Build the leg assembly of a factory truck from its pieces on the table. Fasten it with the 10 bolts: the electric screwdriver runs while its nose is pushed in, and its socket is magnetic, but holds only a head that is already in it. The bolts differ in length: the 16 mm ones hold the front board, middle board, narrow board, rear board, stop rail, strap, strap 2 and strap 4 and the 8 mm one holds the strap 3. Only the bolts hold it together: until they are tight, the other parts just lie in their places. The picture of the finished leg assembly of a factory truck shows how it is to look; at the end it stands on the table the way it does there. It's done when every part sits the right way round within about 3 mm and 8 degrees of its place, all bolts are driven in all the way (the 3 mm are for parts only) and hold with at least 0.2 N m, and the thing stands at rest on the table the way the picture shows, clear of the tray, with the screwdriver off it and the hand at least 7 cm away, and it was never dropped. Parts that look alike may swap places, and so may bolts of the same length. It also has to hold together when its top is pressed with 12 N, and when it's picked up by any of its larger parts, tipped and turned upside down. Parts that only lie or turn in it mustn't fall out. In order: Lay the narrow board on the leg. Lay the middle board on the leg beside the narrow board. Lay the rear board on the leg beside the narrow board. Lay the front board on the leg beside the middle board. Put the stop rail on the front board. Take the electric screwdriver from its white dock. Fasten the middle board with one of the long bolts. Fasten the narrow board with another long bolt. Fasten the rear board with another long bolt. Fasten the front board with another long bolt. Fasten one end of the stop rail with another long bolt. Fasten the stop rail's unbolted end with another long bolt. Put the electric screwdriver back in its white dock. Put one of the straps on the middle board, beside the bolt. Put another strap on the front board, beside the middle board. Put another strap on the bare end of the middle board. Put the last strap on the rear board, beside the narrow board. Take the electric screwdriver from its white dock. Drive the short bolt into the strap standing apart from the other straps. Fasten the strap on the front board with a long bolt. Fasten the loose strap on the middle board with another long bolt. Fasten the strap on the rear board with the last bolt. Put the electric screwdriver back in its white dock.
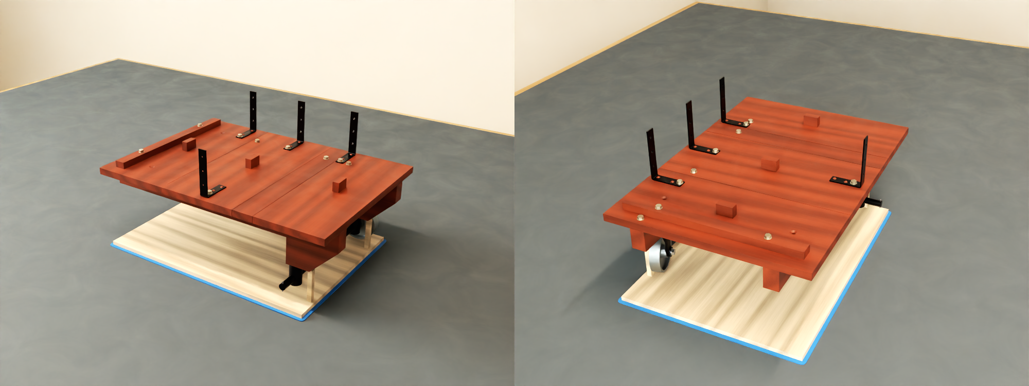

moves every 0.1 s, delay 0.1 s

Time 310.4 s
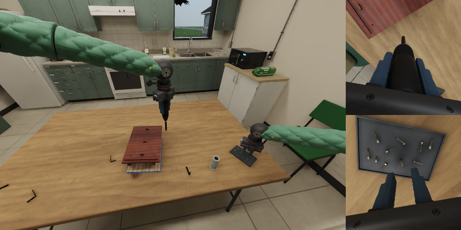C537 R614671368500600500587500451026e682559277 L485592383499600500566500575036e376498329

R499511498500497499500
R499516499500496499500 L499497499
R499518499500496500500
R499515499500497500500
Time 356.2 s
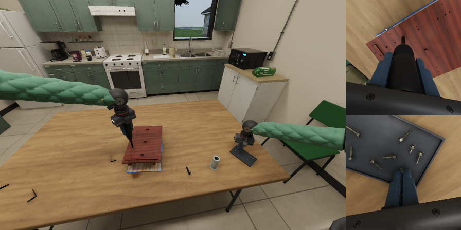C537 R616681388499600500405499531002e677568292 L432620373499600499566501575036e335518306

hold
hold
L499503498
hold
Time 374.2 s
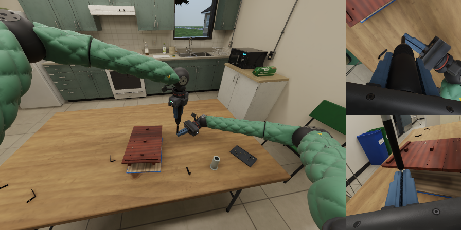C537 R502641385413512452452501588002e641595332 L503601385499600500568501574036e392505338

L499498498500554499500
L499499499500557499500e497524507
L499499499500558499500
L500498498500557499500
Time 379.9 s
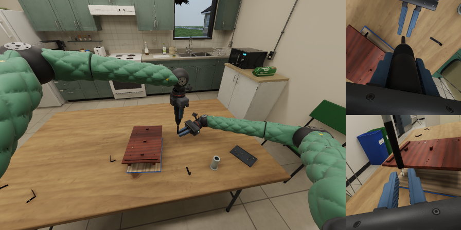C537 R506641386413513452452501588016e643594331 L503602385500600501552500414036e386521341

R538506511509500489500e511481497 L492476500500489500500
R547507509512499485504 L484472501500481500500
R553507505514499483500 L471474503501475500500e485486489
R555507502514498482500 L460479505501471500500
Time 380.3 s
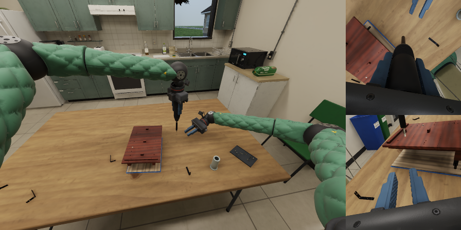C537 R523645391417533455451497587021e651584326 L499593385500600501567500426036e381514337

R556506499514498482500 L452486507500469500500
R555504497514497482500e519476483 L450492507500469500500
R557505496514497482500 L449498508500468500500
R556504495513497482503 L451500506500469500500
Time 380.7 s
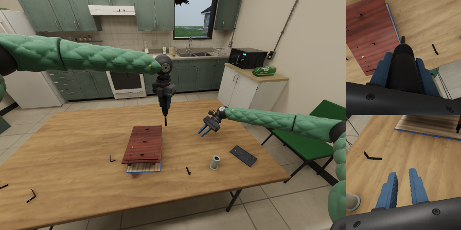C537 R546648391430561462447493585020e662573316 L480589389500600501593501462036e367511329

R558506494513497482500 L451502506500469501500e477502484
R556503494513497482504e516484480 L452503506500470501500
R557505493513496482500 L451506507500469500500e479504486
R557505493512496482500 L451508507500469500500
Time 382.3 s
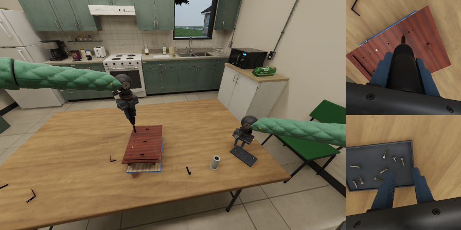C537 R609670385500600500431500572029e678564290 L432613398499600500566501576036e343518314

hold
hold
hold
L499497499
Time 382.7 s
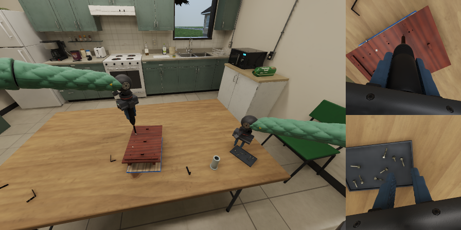C537 R609670385499600500431500573026e678564291 L432613398499600500566501575036e343519314

hold
hold
hold
hold
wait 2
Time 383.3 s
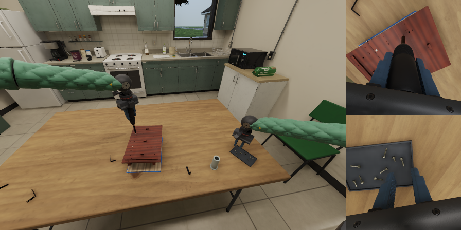C537 R609670385499600500431500573026e678564291 L432612398499600500566501575036e343519314

hold
hold
hold
hold
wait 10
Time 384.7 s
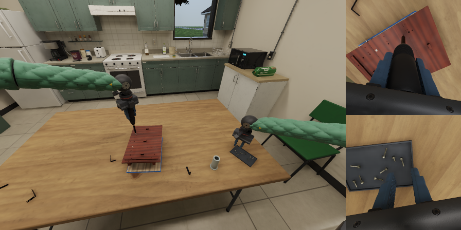C537 R609670385499600500431500573026e678564291 L432612398499600500566501575036e343519314

hold
hold
hold
hold
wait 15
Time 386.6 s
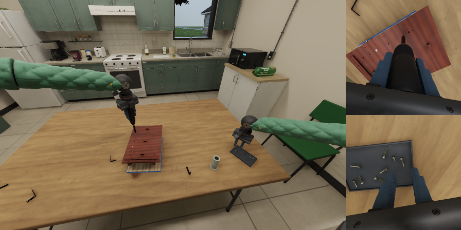C537 R609670385499600500431500573026e678564291 L432612398499600500566501575036e343519314

hold
hold
hold
hold
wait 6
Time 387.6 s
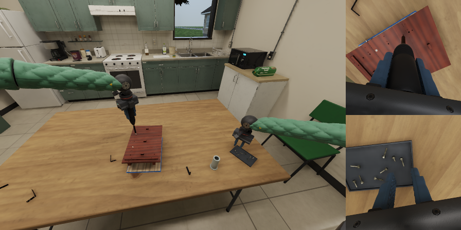C537 R609670385499600500431500573026e678564291 L432612398499600500566501575036e343519314

hold
hold
hold
hold
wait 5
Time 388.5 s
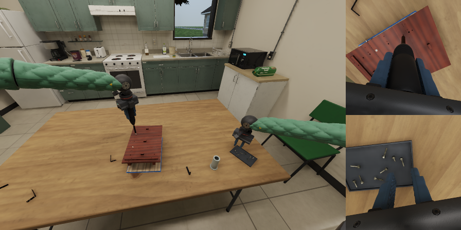C537 R609670385499600500431500573026e678564291 L432612398499600500566501575036e343519314

hold
hold
hold
hold
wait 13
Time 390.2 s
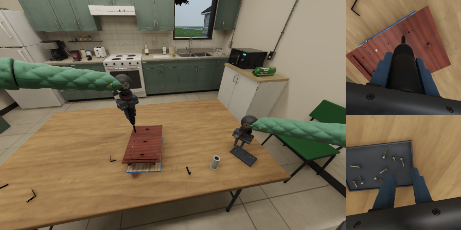C537 R609670385499600500431500573026e678564291 L432612398499600500566501575036e343519314

hold
hold
hold
hold
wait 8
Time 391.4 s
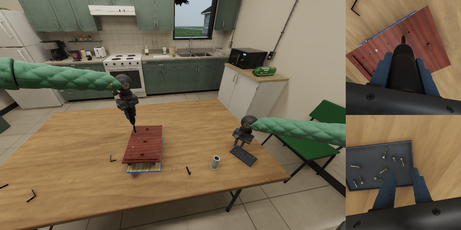C537 R609670385499600500431500573026e678564291 L432612398499600500566501575036e343519314

hold
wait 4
R500498498500502500500 L499499499
R501497496500506500500 L499501499
R502496493500513499500 L499503498
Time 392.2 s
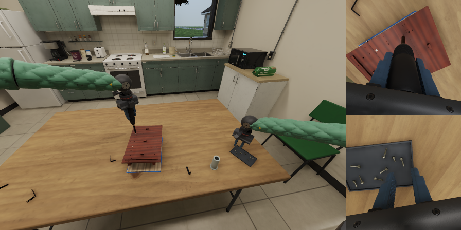C537 R609670385499600499433500574026e678564290 L431613398499600500566501575036e343519314

R504495491500519499500 L499503498
R506494488500525500500 L499502498
R508492486501530500500 L499502499
R508492485501533500500 L499502498
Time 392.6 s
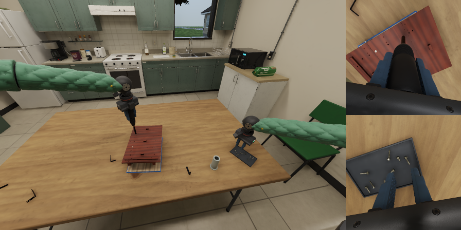C537 R612669381499600500458500591026e680563285 L431615398499600500566501575036e343520315

R508493485500534500500 L499504498
R508493485499534500500 L499504499
R508493486500533500500 L498503500
R508494486500533500500
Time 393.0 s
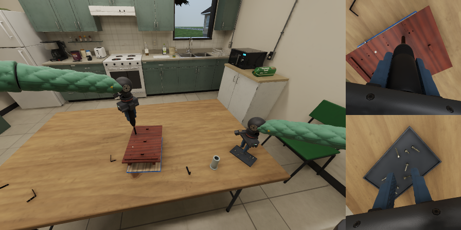C537 R615666375500600500505500600026e682562278 L431616398499600501566500575036e343521315

R507494485500533500500
R509494484500534500500 L499496497
R509495484500534499500 L500497497
R508497485500533499500
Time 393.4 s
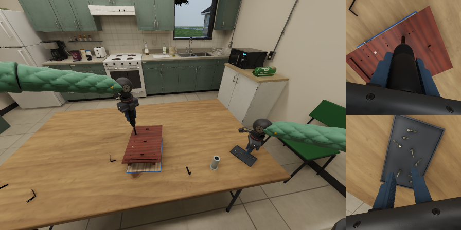C537 R619664369500600500551500586026e684560271 L431616398499600501566500575036e343521315

R507500485500534500500 L500498500
R506504488500530500500
R504506491500527500500
R501509495500519500500
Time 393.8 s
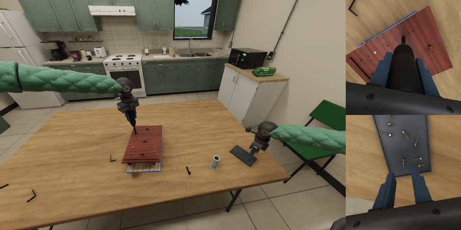C537 R622666364500600500584500554026e685559267 L431617398499600500566501575036e343521316

R500512497500511500500 L499498498
R500510499
hold
R500499499
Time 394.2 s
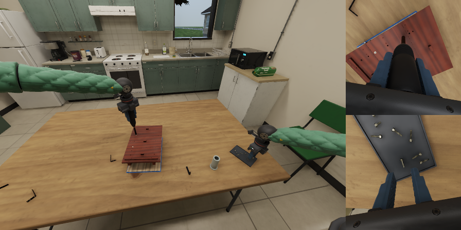C537 R622670363500600500591500542026e685560268 L431617398499600500566501575036e343521315

hold
hold
L499497499
hold
hold
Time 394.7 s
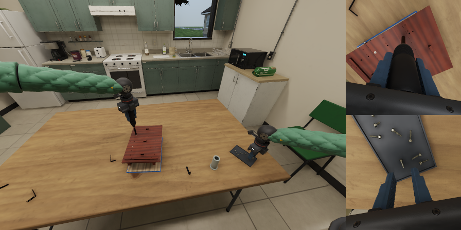C537 R622670363500600500591500542026e685560268 L431617398499600500566501575036e343521315

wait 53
R499500499500500500483 L499498498
R499505499500498500500 L499500499
R499511498500496500500 L499503499
R499516498500494500500 L499505499
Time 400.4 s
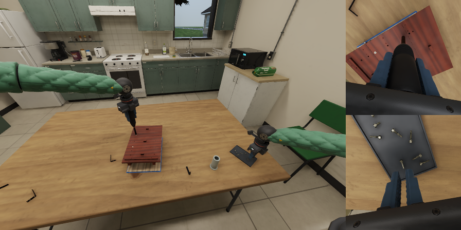C537 R622672364500600500590500544008e685560270 L431617398499600500566501575036e343521316

R499518499500494500500 L499506499e506504507
R499514499 L499505499
R499508499
hold
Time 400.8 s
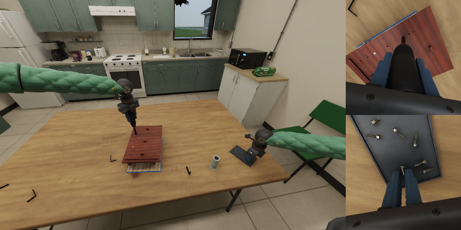C537 R622679363500600500587500549008e684562273 L431618399499600500566501576036e344521316

hold
hold
hold
L499504498
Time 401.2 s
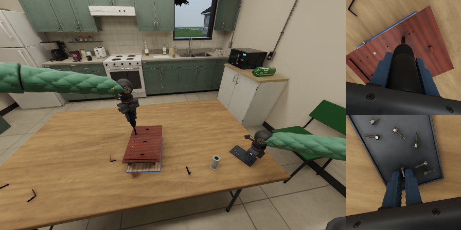C537 R622680363500600500587500549008e684562273 L431618399499600500566501576036e344521316

hold
hold
hold
hold
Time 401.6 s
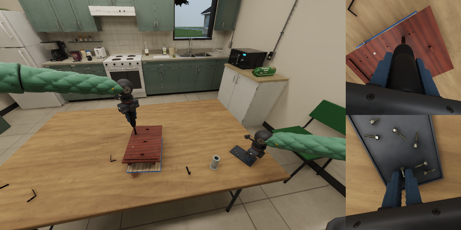C537 R622680364500600500587500549008e684562273 L431618399499600500566501576036e344521316

L499504499
hold
hold
hold
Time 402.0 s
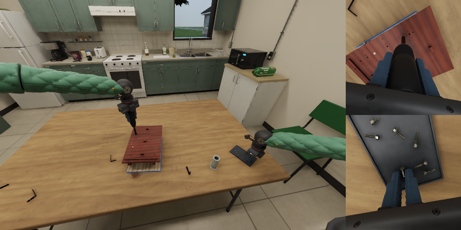C537 R622680364500600500587500549008e684562273 L431619399499600500566501576036e344521317

hold
hold
hold
hold
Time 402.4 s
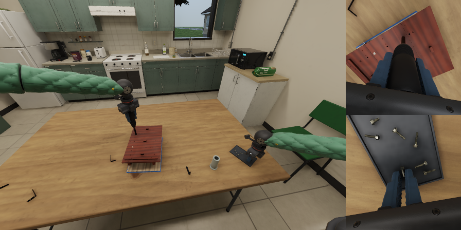C537 R622680364500600500587500549008e684562273 L431619399499600500566501576036e344521317

L499504498
hold
hold
hold
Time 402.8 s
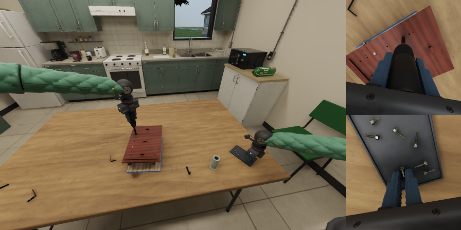C537 R622680364500600500587500549008e684562273 L431619399499600500566501576036e344522317

hold
hold
hold
hold
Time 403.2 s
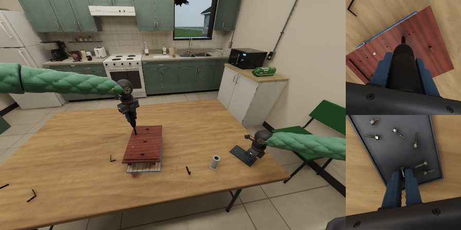C537 R622680363500600500587500549008e684562273 L431619399499600500566501576036e344522316

L499504498
hold
hold
hold
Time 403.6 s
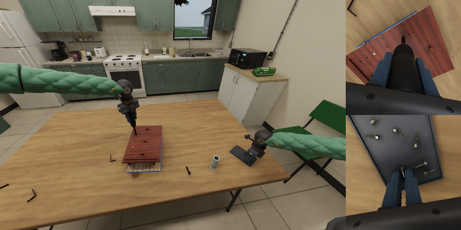C537 R622680364500600500587500549008e684562273 L431619399499600500566501576036e344522317

hold
hold
hold
hold
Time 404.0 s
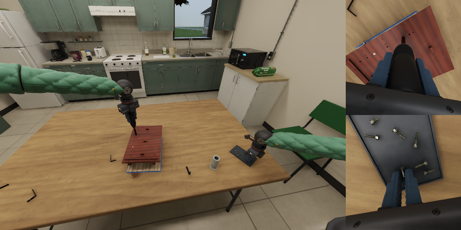C537 R622680363500600500587500549008e684562273 L431619399499600500566501576036e344522316

hold
hold
hold
L499504498
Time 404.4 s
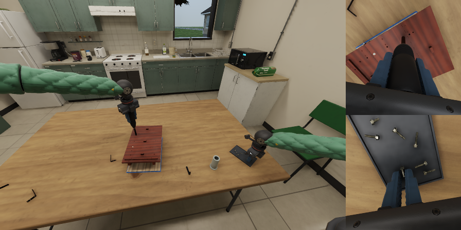C537 R622680363500600500587500549008e684562273 L431619399499600500566501576036e344522316

hold
hold
hold
hold
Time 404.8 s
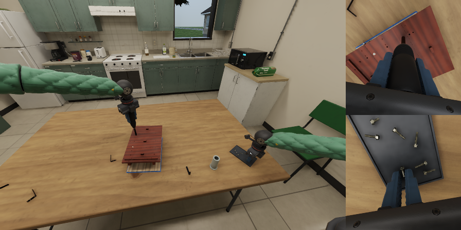C537 R622680363500600500587500549008e684562273 L431619399499600500566500576036e344522317

hold
hold
hold
hold
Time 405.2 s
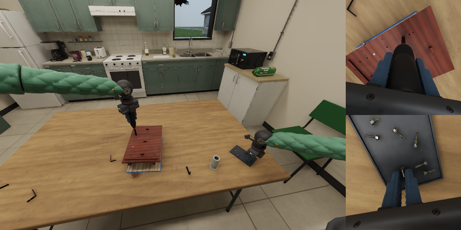C537 R622680363500600500587500549008e684562273 L431620399499600500566500576036e344522316

hold
hold
hold
L499504499
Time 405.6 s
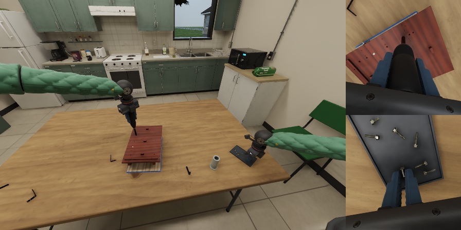C537 R622680363500600500587500549008e684562273 L431620399499600500565500576036e344522316

hold
L499504498500500500500
hold
hold
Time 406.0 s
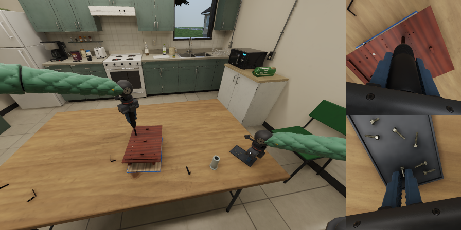C537 R622680364500600500587500549008e684562273 L431620399499600500565500576036e344522317

hold
hold
hold
hold
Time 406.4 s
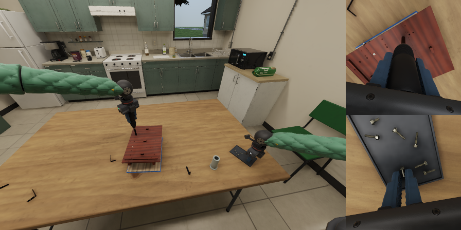C537 R622680364500600500587500549008e684562273 L431620399499600500565500576036e344522317

hold
hold
hold
hold
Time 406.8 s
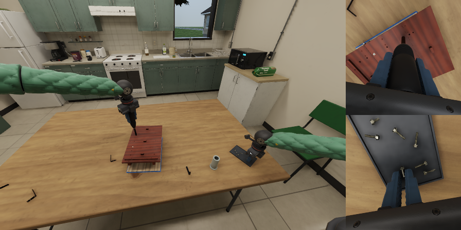C537 R622680364500600500587500549008e684562273 L431620399499600500565500576036e344522317

hold
hold
hold
hold
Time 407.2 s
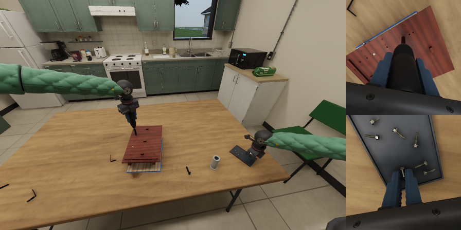C537 R622680364500600500587500549008e684562273 L431620399499600500565500576036e344522317

hold
hold
hold
hold
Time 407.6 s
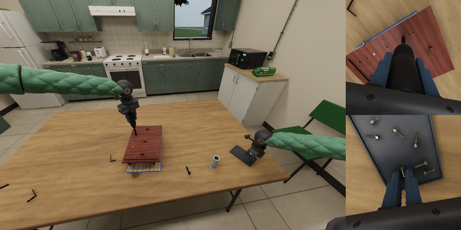C537 R622680364500600500587500549008e684562273 L431620399499600500565500576036e344522317

hold
hold
hold
hold
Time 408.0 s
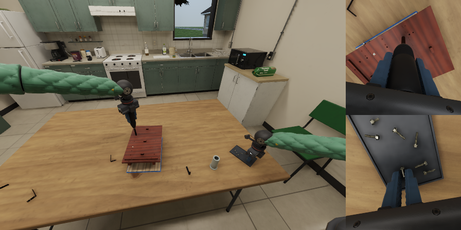C537 R622680364500600500587500549008e684562273 L431620399499600500565500576036e344522317

hold
hold
hold
R500499500 L499499498
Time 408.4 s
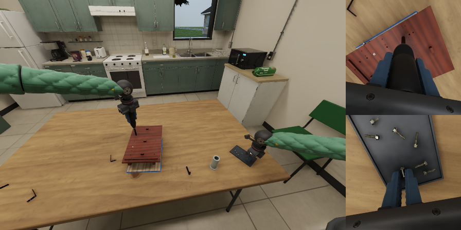C537 R622680364500600500587500549008e684562273 L431620399499600500565500576036e344522317

R500500500 L499493498
L500485498
R499499499500499499492 L502478498
L511468495
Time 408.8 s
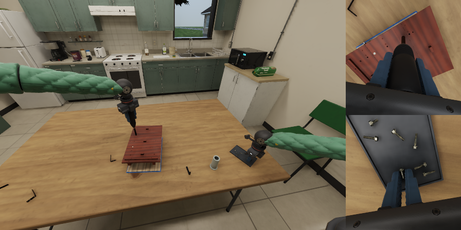C537 R622680363500600500587500549008e684562272 L431616398499600500565501576036e344520315

R500498498501500500500 L521466492
L533468489e520484512
L540472488
L544477487
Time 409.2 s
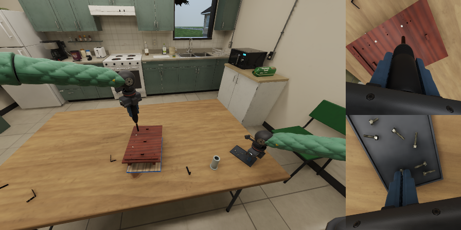C537 R622680363500600500587500550002e684562272 L442604395499600500566501576036e349513318

L544481488
L546482487e531489520
L546485485
L546485484
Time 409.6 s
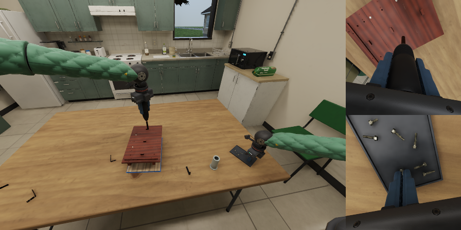C537 R622680363500600500587500550002e684562272 L461597390499600500565501576036e360507323

L545487485
L541487487
L537488489e532494515
L525491492
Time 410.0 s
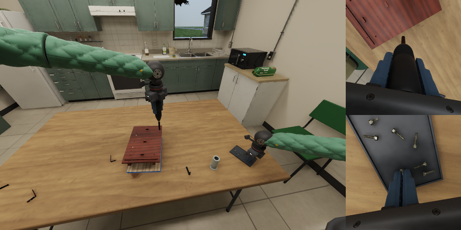C537 R622681363500600500587500550002e683562272 L479593385499600500566501576036e371503329

L517494494
L507496496
hold
hold
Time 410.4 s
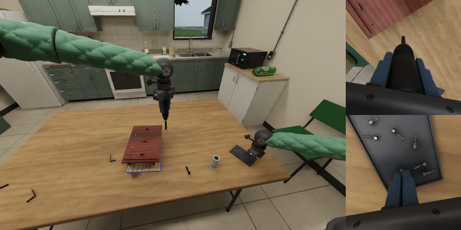C537 R621680363500600500587500550002e683562272 L485591383499600500565501576036e374502330

hold
hold
hold
hold
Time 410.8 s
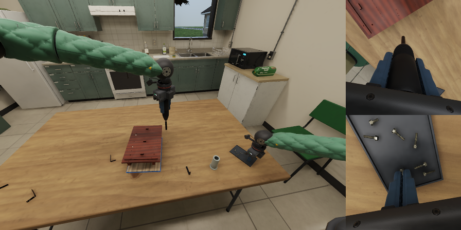C537 R622680363500600500587500550002e683562272 L485591383499600500566501576036e375502330

hold
hold
hold
R499498499
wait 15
R499495499 L502497499
R499490499 L508497500
R499483499499499501500 L518496501
